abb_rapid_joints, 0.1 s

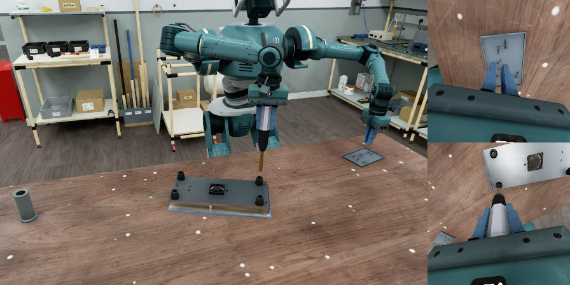R joints 112 32 -107 89 -72 86 74, 499 -146 257, 0 0 -100, -35 -94 0, 29. L joints 61 79 -78 109 -99 76 116, 380 390 68, -1 -3 -100, 100 -9 -1, 11. Torso joints 370. Base. Camera 1293 -551 656, -85 26 -47, 29 96 1
T_ROB_R: MoveAbsJ [111.6,31.7,-106.6,88.9,-71.7,85.8,74.2], vmax, fine, tool0;
T_ROB_R: g_MoveTo 29.2;
T_ROB_L: MoveAbsJ [61.5,78.7,-78.3,108.9,-98.6,75.9,115.5], vmax, fine, tool0;
T_ROB_L: g_MoveTo 10.8;
Set_torso [370.2];
Set_base [0.0,0.0,0.0];

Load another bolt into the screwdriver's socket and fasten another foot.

T_ROB_R: MoveAbsJ [111.7,31.8,-106.5,89.0,-71.7,85.9,74.2], vmax, fine, tool0;
T_ROB_R: g_MoveTo 0.2;
T_ROB_L: MoveAbsJ [58.8,77.9,-79.7,107.8,-102.5,72.9,120.8], vmax, fine, tool0;
